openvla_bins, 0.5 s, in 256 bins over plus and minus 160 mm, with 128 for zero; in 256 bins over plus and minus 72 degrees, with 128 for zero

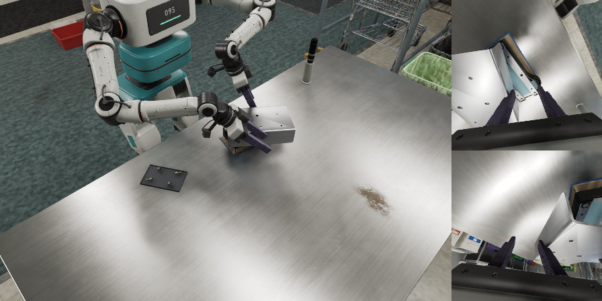R 134 -28 1220, 73 43 53, -12 -68 72, 61. L 103 -186 1384, 39 59 70, -15 -71 69, 61. Base. Camera 1745, 1 -71 -70

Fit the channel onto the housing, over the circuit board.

146 84 181 128 104 104 127 92 99 167 128 105 104 127 128 128 128
